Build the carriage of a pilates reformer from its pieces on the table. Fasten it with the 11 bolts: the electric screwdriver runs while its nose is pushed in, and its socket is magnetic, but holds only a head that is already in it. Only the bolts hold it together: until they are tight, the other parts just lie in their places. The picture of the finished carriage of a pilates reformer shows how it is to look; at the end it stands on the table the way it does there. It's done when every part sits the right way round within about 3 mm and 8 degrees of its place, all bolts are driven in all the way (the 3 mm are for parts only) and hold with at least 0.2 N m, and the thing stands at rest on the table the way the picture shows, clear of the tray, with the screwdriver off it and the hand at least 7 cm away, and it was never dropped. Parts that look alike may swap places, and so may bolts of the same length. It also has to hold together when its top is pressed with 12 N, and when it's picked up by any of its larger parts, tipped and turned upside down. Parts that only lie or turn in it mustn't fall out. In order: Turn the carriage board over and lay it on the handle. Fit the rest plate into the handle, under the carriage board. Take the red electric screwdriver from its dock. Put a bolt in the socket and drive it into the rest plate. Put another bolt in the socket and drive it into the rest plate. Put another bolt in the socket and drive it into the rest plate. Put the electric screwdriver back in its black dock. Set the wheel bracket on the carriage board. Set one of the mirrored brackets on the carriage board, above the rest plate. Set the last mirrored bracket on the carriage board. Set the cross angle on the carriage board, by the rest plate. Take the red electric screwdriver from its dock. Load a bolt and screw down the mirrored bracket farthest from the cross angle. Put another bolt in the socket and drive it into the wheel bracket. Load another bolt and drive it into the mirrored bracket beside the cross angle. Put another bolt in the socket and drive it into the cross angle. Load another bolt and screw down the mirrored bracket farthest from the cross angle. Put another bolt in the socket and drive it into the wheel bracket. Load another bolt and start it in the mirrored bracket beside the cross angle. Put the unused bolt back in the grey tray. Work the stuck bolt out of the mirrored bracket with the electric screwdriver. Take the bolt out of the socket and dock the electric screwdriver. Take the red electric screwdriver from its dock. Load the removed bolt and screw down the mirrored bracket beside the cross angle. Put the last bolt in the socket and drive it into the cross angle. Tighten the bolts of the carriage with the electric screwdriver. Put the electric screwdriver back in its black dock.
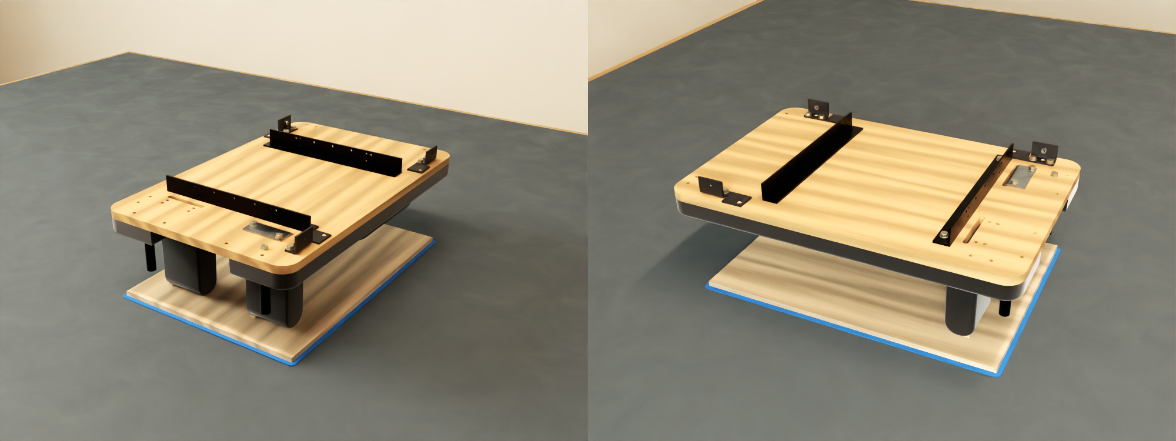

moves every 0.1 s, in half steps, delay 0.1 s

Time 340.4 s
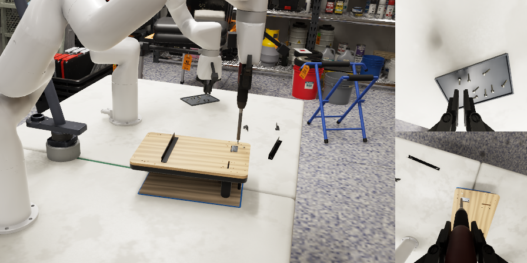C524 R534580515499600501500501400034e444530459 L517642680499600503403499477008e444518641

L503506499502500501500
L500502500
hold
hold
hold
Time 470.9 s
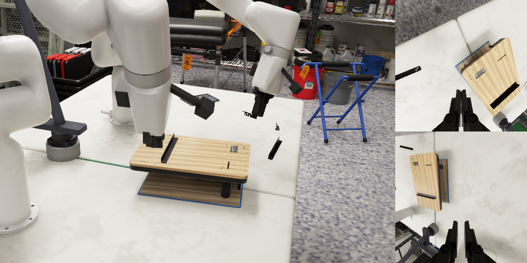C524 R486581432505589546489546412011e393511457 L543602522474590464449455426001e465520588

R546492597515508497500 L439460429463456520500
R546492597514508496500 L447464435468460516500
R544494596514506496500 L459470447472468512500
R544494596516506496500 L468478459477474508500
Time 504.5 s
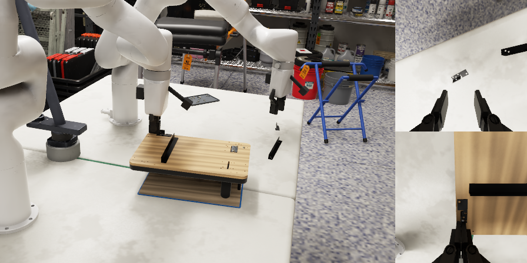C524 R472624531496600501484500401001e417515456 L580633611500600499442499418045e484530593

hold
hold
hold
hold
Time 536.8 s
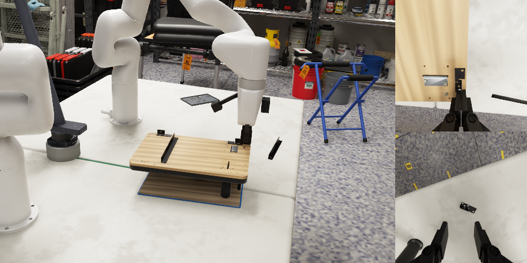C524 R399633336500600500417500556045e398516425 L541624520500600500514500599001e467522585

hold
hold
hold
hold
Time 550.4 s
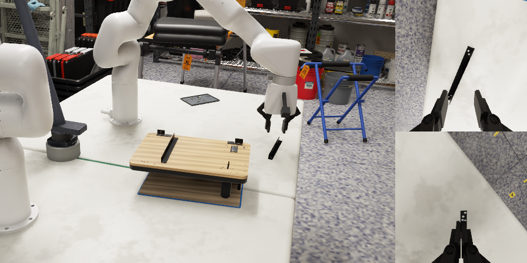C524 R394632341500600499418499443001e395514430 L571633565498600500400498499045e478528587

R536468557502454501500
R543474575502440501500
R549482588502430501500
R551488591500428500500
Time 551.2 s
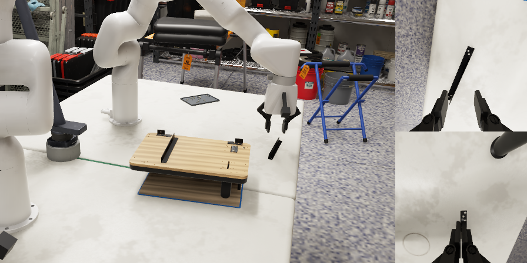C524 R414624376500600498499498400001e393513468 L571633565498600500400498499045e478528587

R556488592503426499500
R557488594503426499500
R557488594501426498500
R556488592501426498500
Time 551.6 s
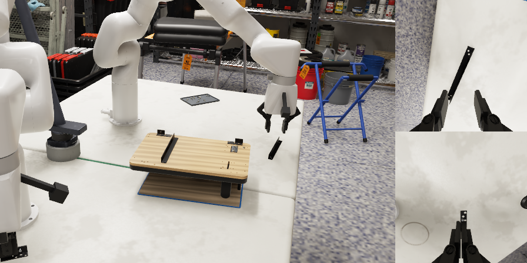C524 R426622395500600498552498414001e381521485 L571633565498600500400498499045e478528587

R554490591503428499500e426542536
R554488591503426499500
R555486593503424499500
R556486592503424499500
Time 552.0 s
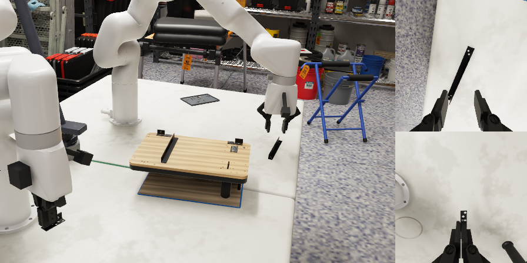C524 R437619415501600498589499454001e364530490 L571633565498600500400498499045e478528587

R556488592503426499500e438512460
R558490595503424499500
R559488594503426499500
R558486593503426499500
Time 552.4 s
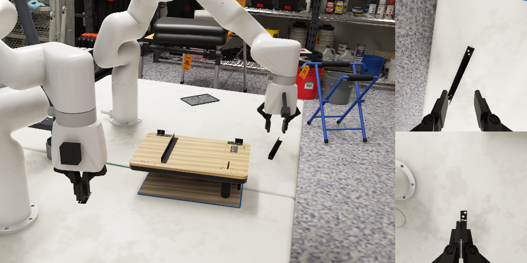C524 R448617435501600499600500507001e353531479 L571633565498600500400498499045e478528587

R560486592503426499500e507468435
R563488596503424499500
R560488596503424499500
R557486597501424498500
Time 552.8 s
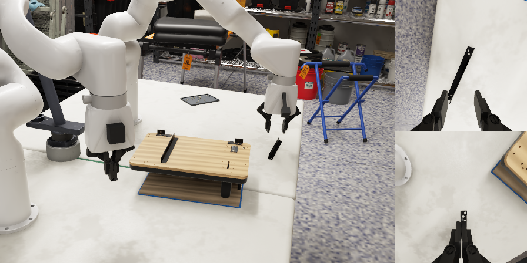C524 R462615457501600500577499564001e358523465 L571633565498600500400498499045e478528587

R556486599501426498500e556464463
R557486594503428499500
R552490587503432499500
R544500573501442498500
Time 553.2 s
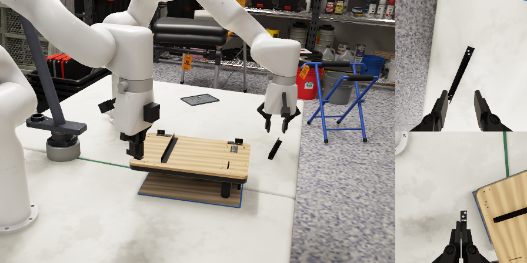C524 R471612475501600501541499591001e371516459 L571633565498600500400498499045e478528587

R534512558501456498500
R525522537503472499500
R514530520503486499500
R506532506501496498500
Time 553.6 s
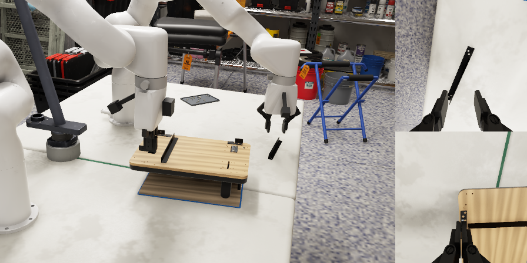C524 R476616484500600502518498598001e382513457 L571633565498600500400498499045e478528587

R499530502
R500522500
R500514500500500500500
hold
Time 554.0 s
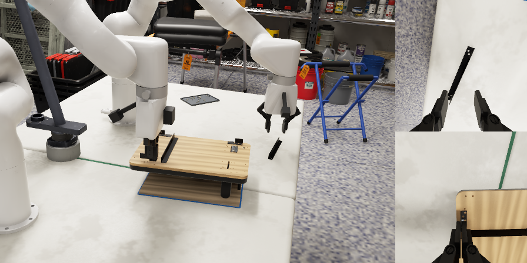C524 R476621484501600502517498598001e385512457 L571633565498600500400498499045e478528587

hold
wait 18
R500502500
R500504500
R499506502
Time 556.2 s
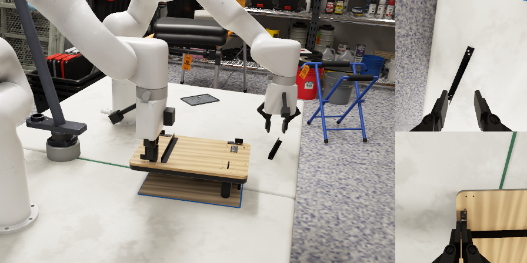C524 R476622484501600502517498598001e385512457 L571633565498600500400498499045e478528587

R499506502
R499506502
R499506502
R499506502
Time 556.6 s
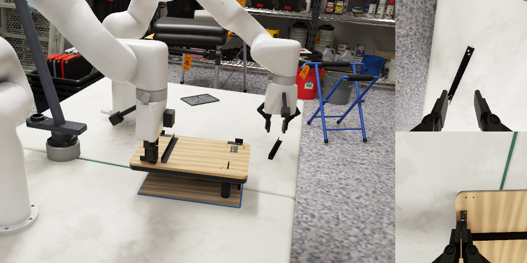C524 R476623484501600502518498598001e386512457 L571633565498600500400498499045e478528587

R498504499
R498504499
hold
hold
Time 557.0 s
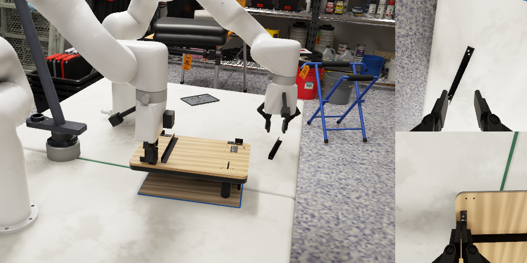C524 R476624484501600502518498598001e386512457 L571633565498600500400498499045e478528587

hold
hold
hold
hold
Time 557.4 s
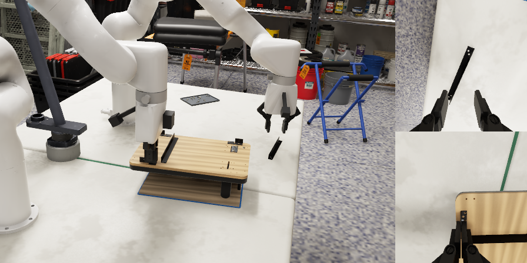C524 R476624484501600502517498598001e386512457 L571633565498600500400498499045e478528587

hold
hold
hold
hold
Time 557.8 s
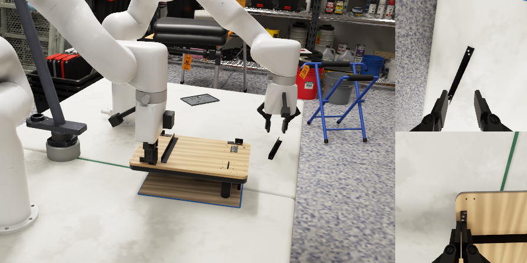C524 R476624484501600502517498598001e386512457 L571633565498600500400498499045e478528587

hold
hold
hold
hold
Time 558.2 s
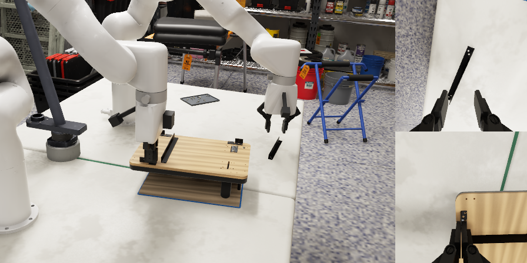C524 R476624484501600502517498598001e386512457 L571633565498600500400498499045e478528587

hold
hold
hold
hold
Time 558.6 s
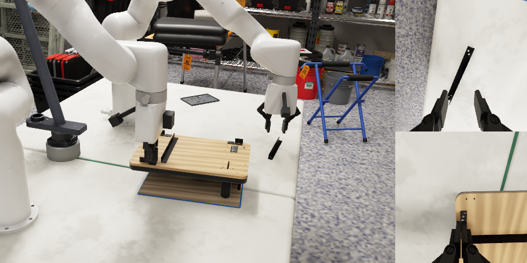C524 R476624484501600502517498598001e386512457 L571633565498600500400498499045e478528587

hold
hold
hold
hold
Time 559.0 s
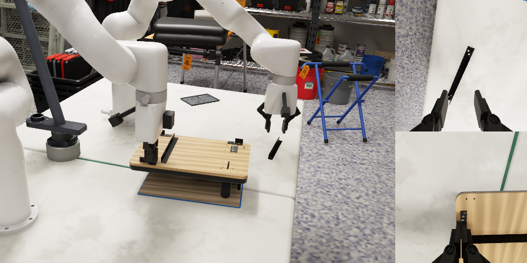C524 R476624484501600502517498598001e386512457 L571633565498600500400498499045e478528587

hold
hold
hold
hold
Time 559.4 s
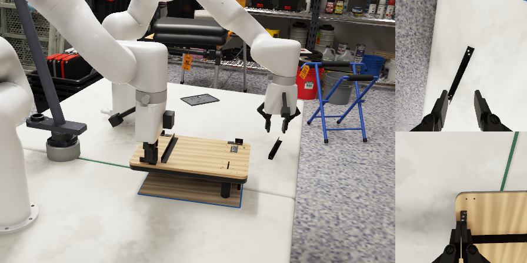C524 R476624484501600502517498598001e386512457 L571633565498600500400498499045e478528587

hold
hold
hold
hold
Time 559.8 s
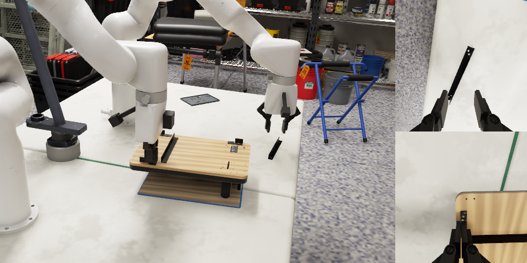C524 R476624484501600502517498598001e386512457 L571633565498600500400498499045e478528587

hold
hold
hold
hold
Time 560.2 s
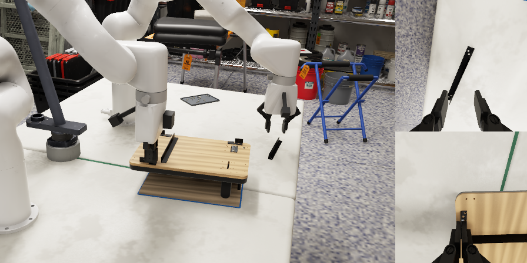C524 R476624484501600502517498598001e386512457 L571633565498600500400498499045e478528587

hold
hold
hold
hold
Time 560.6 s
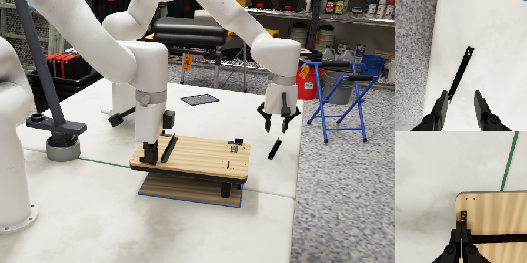C524 R476624484501600502517498598001e386512457 L571633565498600500400498499045e478528587

hold
hold
hold
hold
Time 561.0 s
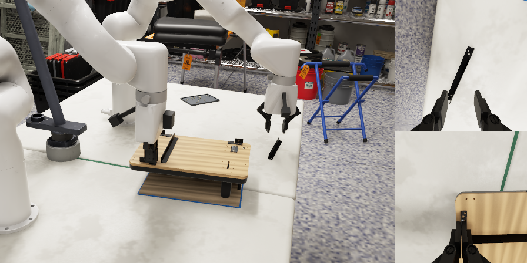C524 R476624484501600502517498598001e386512457 L571633565498600500400498499045e478528587

hold
hold
hold
hold
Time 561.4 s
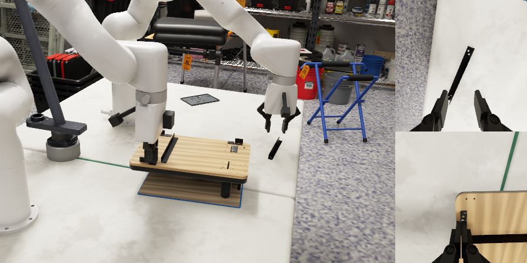C524 R476624484501600502517498598001e386512457 L571633565498600500400498499045e478528587

hold
hold
hold
hold
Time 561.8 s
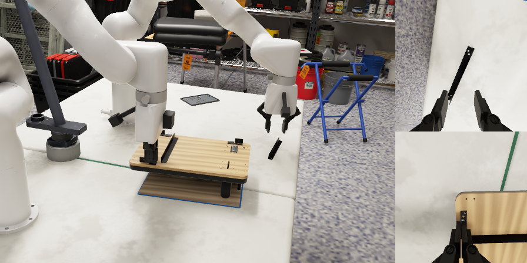C524 R476624484501600502517498598001e386512457 L571633565498600500400498499045e478528587

hold
hold
hold
hold
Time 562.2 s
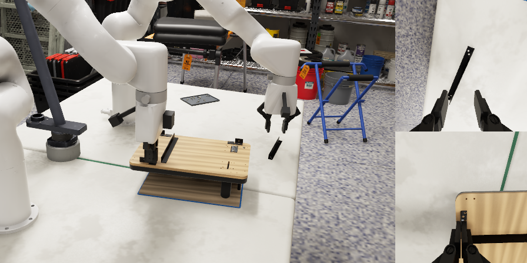C524 R476624484501600502517498598001e386512457 L571633565498600500400498499045e478528587

hold
hold
hold
hold
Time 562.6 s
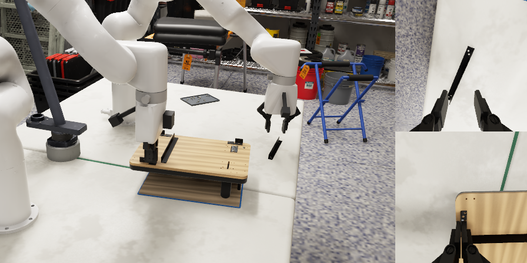C524 R476624484501600502517498598001e386512457 L571633565498600500400498499045e478528587

hold
hold
hold
hold
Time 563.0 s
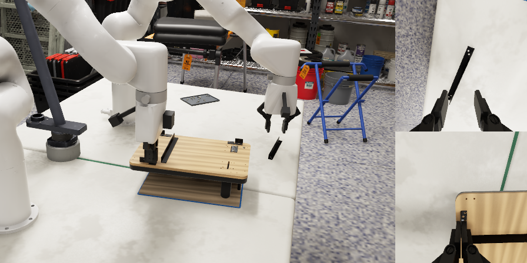C524 R476624484501600502517498598001e386512457 L571633565498600500400498499045e478528587

hold
hold
hold
hold
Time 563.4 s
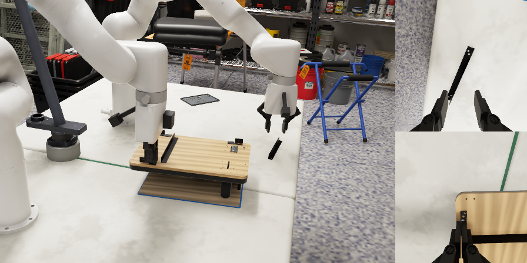C524 R476624484501600502517498598001e386512457 L571633565498600500400498499045e478528587

hold
hold
hold
hold
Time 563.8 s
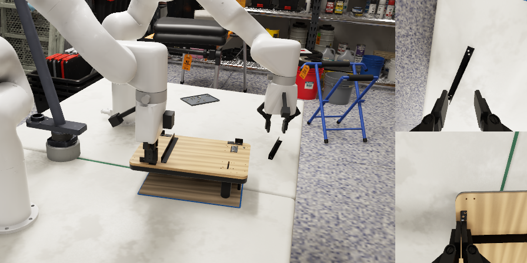C524 R476624484501600502517498598001e386512457 L571633565498600500400498499045e478528587

hold
hold
hold
hold
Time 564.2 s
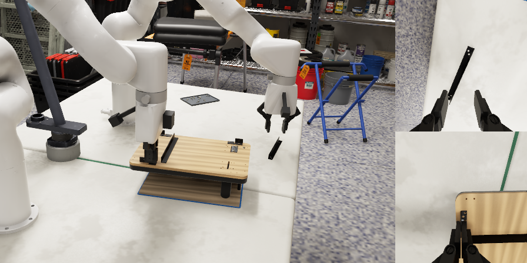C524 R476624484501600502517498598001e386512457 L571633565498600500400498499045e478528587

hold
hold
hold
hold
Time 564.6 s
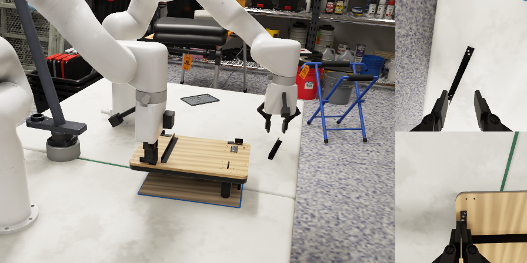C524 R476624484501600502517498598001e386512457 L571633565498600500400498499045e478528587

R500500500500500500514 L500500500500502500466
R500500500500500500504 L499504495499512497500
L497508489499522497500
R500496500 L494514483500534500500
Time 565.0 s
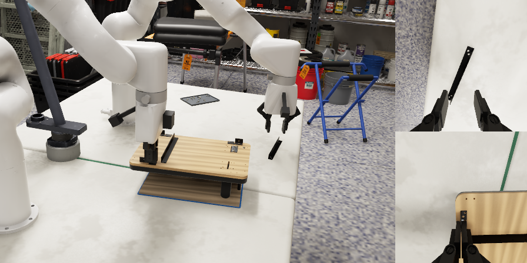C524 R476624484501600502517498598011e386512457 L571634564499600500400499505037e478528587

R500488500 L496520482500540500500
R502476501 L496526482498538499500
R502468501 L496528486498530499500
R503460499 L498524492500518500500
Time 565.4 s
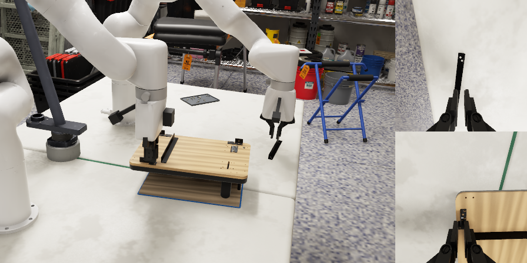C524 R476621484501600502517498598010e383512457 L570638560499600499405500531011e480529587

R501456498 L499518497500508500500
R498464499 L500508500
R499472502 L500504500
hold
